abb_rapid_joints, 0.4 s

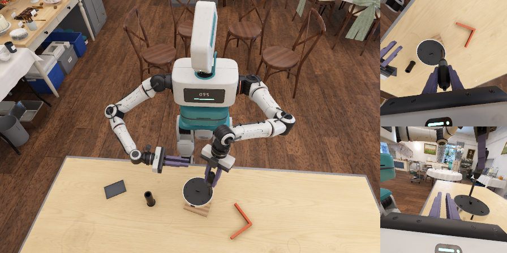R joints 33 59 -54 103 150 -52 84, 402 -76 980, 1 99 -12, 100 -1 0, 14. L joints 97 22 -78 86 86 -91 34, 550 45 1085, 27 -16 -95, 50 87 0, 30. Torso joints 382. Base. Camera 1013 21 2026, -63 -7 -77, -8 100 -3
T_ROB_R: MoveAbsJ [33.4,58.9,-54.3,103.0,149.5,-51.6,83.6], vmax, fine, tool0;
T_ROB_R: g_MoveTo 14.2;
T_ROB_L: MoveAbsJ [97.5,22.0,-77.6,85.8,85.6,-90.5,34.2], vmax, fine, tool0;
T_ROB_L: g_MoveTo 29.7;
Set_torso [381.6];
Set_base [0.0,0.0,0.0];

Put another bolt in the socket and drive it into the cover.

T_ROB_L: MoveAbsJ [97.4,22.0,-77.7,85.7,85.6,-90.6,34.0], vmax, fine, tool0;
T_ROB_L: g_MoveTo 0.0;
